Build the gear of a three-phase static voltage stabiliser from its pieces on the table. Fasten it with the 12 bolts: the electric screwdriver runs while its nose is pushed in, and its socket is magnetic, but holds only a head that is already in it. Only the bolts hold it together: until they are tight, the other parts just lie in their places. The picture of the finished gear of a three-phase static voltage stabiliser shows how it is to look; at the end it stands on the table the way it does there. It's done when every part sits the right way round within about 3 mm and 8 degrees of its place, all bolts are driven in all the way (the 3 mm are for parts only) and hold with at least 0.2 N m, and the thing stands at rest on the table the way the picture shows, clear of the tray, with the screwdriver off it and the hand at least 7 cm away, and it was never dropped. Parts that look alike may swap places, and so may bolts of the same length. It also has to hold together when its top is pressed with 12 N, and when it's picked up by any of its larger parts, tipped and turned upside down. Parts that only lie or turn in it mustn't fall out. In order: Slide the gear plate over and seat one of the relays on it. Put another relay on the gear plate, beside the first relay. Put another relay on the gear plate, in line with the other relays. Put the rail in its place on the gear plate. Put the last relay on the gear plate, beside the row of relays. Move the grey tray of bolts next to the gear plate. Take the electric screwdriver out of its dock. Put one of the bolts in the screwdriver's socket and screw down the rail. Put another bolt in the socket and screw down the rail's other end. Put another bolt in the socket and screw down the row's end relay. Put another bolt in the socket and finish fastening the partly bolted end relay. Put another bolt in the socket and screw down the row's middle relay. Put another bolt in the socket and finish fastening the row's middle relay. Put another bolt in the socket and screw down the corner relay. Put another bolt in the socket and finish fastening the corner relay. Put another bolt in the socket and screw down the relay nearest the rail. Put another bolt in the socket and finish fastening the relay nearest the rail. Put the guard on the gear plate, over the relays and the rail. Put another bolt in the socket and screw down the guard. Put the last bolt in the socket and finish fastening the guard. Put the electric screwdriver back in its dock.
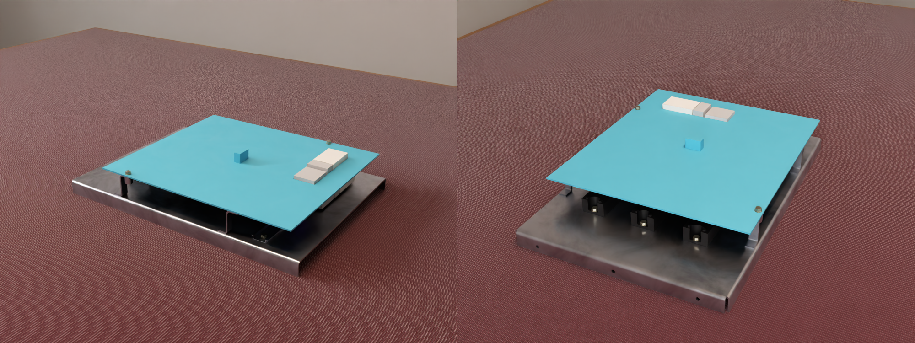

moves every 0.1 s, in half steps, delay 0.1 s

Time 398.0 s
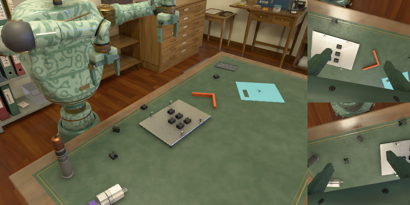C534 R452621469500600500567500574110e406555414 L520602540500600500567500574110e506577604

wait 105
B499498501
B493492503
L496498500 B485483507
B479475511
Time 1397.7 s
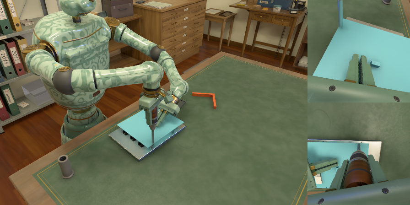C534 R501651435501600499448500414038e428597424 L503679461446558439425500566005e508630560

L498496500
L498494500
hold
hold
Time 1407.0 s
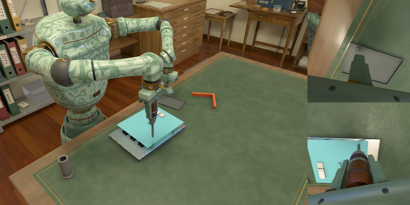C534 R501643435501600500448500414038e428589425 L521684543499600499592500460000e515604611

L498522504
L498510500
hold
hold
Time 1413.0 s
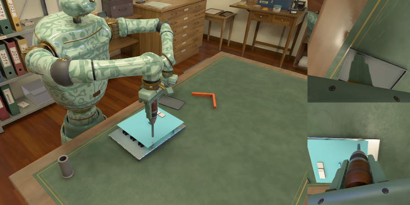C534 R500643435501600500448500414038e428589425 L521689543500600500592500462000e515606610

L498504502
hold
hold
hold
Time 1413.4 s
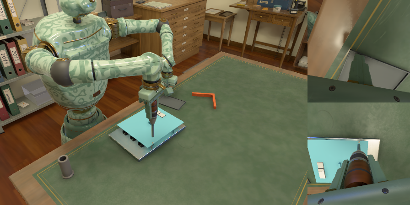C534 R500643435501600500448500414038e428589425 L521690544500600500592500462000e515606610

hold
L500500500
hold
L498502500
hold
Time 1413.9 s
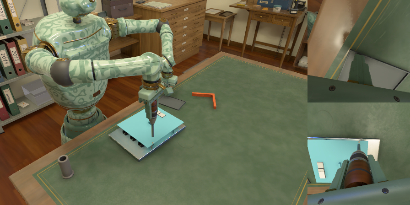C534 R500643435501600500448500414038e428589425 L521690544500600499592500462000e515607610

hold
L500502502
L498502500
L498502498
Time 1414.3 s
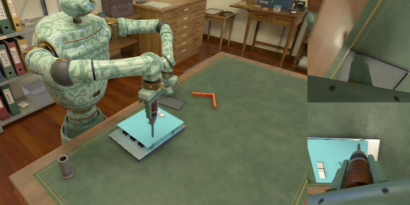C534 R500643435501600500448500414038e428589425 L521690543500600499592500462000e515607610

L496502494
L493502489
L491502485
L491502483
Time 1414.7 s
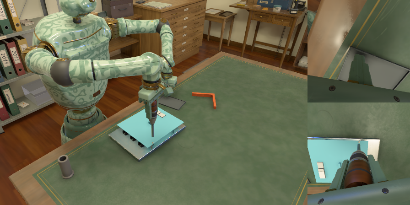C534 R500643435501600500449500414038e428589425 L520690541500600500592500462000e515607608

L493502483
L493502485
L493500487
L495502492
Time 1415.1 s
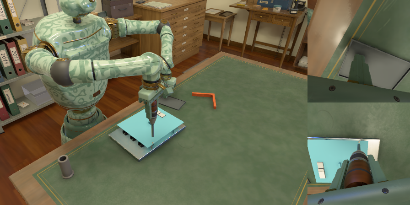C534 R500643435501600500449500414038e428589425 L518690538500600500592500462000e516607605

hold
hold
hold
hold
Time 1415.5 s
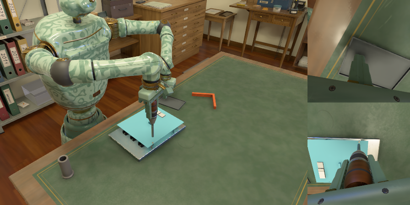C534 R500643435501600500449500414038e428589425 L518690537500600500592500462000e516607604

Le486562519
L500500500500500500514
L500494504500498500509
L498482500500500500514
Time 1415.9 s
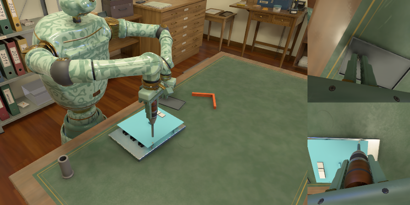C534 R500643435501600500448500414038e428589425 L518690537500600500592500462008e515615607

L498466500
L500454498500500500508
L500456498
L498466498
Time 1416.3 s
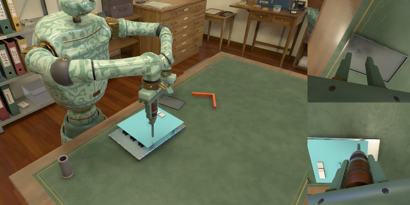C534 R500643435501600500448500414038e428589425 L518681537500600500592500462030e515611608

L498482500
hold
L500498502
hold
hold
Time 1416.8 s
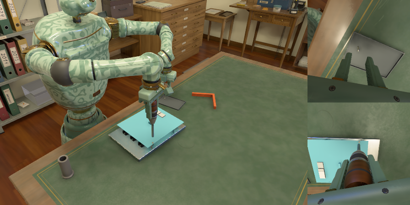C534 R500643435501600500448500414038e428589425 L518679537500600500592500462030e515610608

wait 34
L498496500
L498486502
L498472502500502500500
L500456502500504500500
L500452500500514500494
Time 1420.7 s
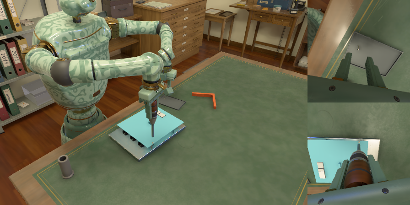C534 R500643435501600500448500414038e428589425 L518675537499600500592500461030e515607608

L500464500500534500500
L500480504500550500489
L500492504500562500500
L498498504500566500495
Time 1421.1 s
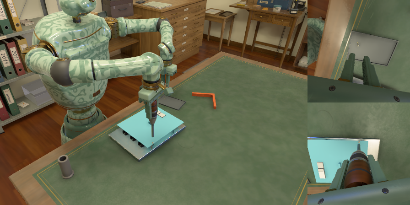C534 R500643435501600500448500414038e428589425 L519668537499600500577500436017e515603609

L498500504500568498500
L500502504500570498497
L500504504500572500500e500486500
L498506504500572500500
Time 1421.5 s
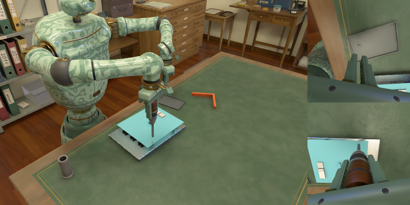C534 R500643435501600500448500414038e428589425 L519669538500600500533500406009e515601609

L498506504500570500500
L498506504500570500500
L498508504500570500500
L498510502500570500500
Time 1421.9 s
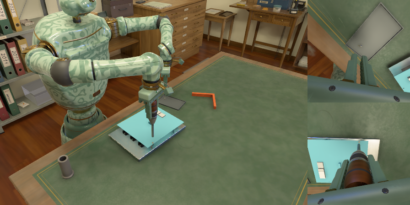C534 R500643435501600500449500414038e428589425 L518670538500600500479500402009e515600609

L498512502500570500500
L498512502500570500500
L498514502498570500500e500492496
L498514502498570500500
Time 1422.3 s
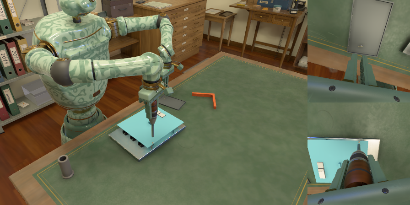C534 R500643435501600500448500414038e428589425 L518673539499600500431500428009e515599608

L500516504500570500500
L500520504500568500500
L500520502500566500500
L500522502500560500500
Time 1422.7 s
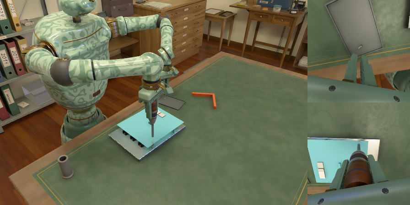C534 R500643435501600500448500414038e428589425 L518678539499600500404499473009e516599607

L500530502500544500500
L498536502500526500500
L498532502500512500500
L500522502
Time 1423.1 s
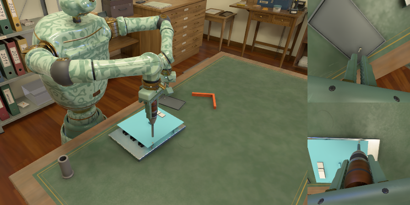C534 R500643435501600500448500414038e428589425 L518685539499600501400499502009e516601605

hold
hold
L498498500
hold
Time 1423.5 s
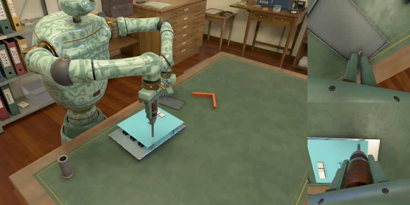C534 R500643435501600500448500414038e428589425 L518687539499600500400499502009e516602605

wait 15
L498504500
L498510500
L498510502
L498508502498500498500
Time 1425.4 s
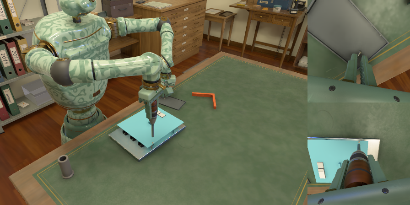C534 R501643435501600500448500414038e428589425 L518689539499600501400499502009e516603605

L498508502
L498508502500500500500
L498508502
L498508502
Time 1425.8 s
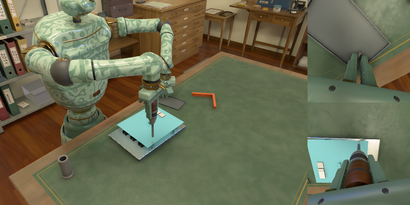C534 R500643435501600500448500414038e428589425 L518691540499600500400499502009e516604605

L498506502
L498504500
hold
L500498500
hold
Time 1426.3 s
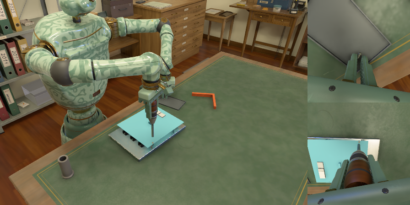C534 R500643435501600500448500414038e428589425 L518692540500600500400500502009e516605605

hold
L498500502
hold
hold
L498500502500500500491
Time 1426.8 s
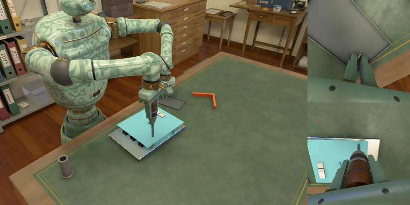C534 R500643435501600500448500414038e428589425 L518692540500600500400500502009e516605605

hold
hold
hold
hold
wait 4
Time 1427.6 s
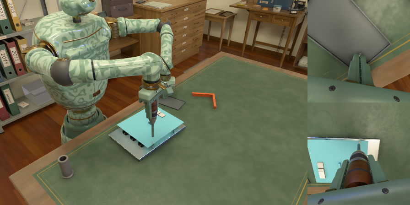C534 R500643435501600500448500414038e428589425 L518692540500600500400500502001e516605605

R498494506 L498496500
R498492520 L500488500
R499488542 L500476500
R499482566 L498462498498500502500
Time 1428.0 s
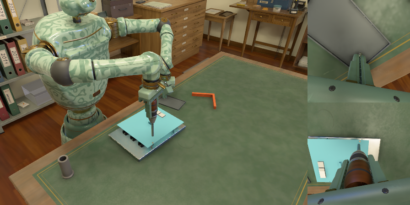C534 R501642438501600500448500414038e429588426 L518690540500600500400500502001e516603605

R499478586 L495454494492504505500
R498478596 L489456483477512512500
R498478600 L480464474464518519500
R498478598 L473470468454522524500
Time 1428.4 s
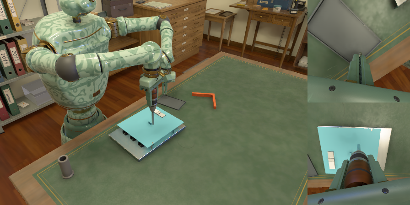C534 R501638457501600499448500414038e434586432 L516681537492599488401493509002e514602613

R498478596 L471472464448524528500
R500478598 L471472464444524528500
R502478598500498500500 L473474464442522523500
R502478598 L473474464440520521500
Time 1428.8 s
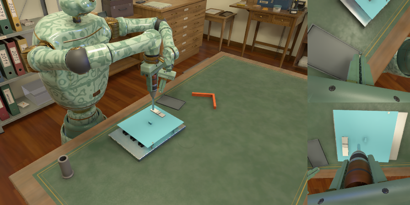C534 R501634479501600499449500414038e441583442 L510675529469584456407482532002e510609622

R500478594 L475476466438518521500
R498478596 L475478466436516519500
R496478598 L478480468436512517500
R494478594 L480482472441510515500
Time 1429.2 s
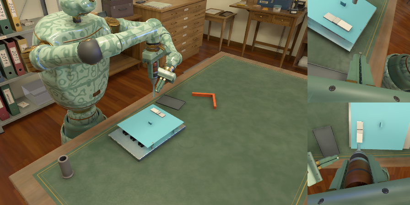C534 R502630501501600499449500414038e447580456 L504669521450551430415488551002e507620624

R495480582 L482486476449508512500
R499484558 L487492483463504509500
R501488532 L491496489477502506500
R499494514
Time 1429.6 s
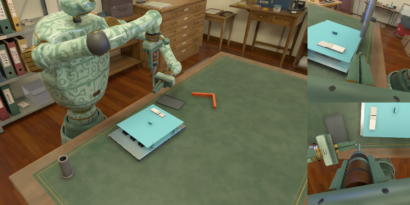C534 R502627517501600499449500414038e450579467 L502667517443521420418499558002e505629622

hold
hold
hold
hold
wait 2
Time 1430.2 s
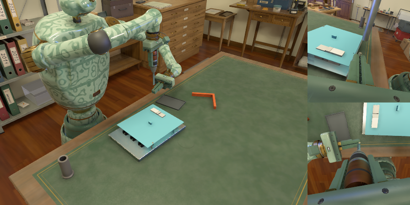C534 R502627517501600499449500414038e450579467 L501667517443519420418500558002e505630622

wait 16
L500492500496500504500
L500482502487500509500e498504498
L498476502479500514500
L498474502475500516500
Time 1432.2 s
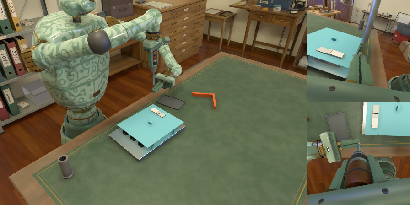C534 R502626517501600499449500414038e450579467 L501664517442511419418500558002e504631622

L498474500477500514500
L496478498485500511500
L496484498492500505500
L498488498
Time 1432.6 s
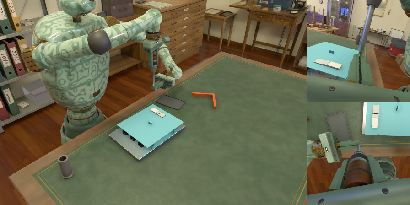C534 R502627517501600499449500414038e450579467 L501660517442494419419500558002e503634621

L498492498
hold
L496496498
R500500500 L496496498502500500500
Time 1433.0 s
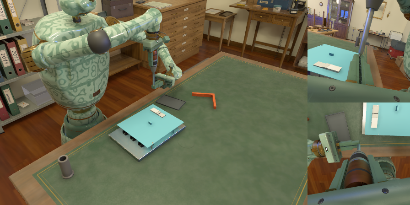C534 R502626517501600499449500414038e450578467 L501659516442494419418500558002e503634621

L498496498506500496500
L498496502515500489500
L500496504523500484500
L502496506526500482500
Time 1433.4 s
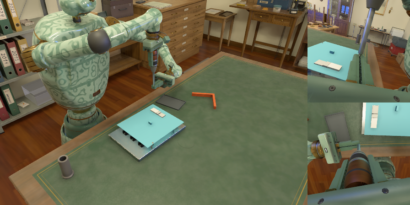C534 R502626517500600499449499414038e450578467 L501659517442504418418499558002e504630623

R500500500500514498500 L502494504519500485500
R498500500500546498500e504514496 L500494502509500493500
R498500500500570498500 L500496502
R498500498500578500500
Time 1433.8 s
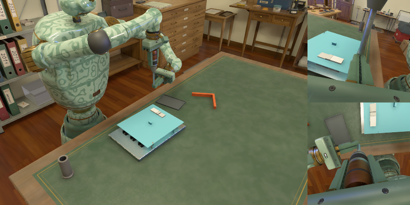C534 R502626518501600499431500428038e451580467 L501659517443519420418500558001e505626624

R498498498500582500500
R496498498498580500500 L498496500500500500500
R498498498498576500500
R498498498498578502500
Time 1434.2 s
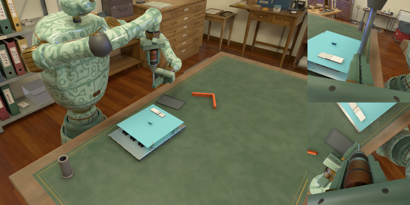C534 R501626517501600499402501480038e451582466 L501658517443519420418500558001e505626624

R498498498498562502500
R496498500498530500500
hold
L500498502
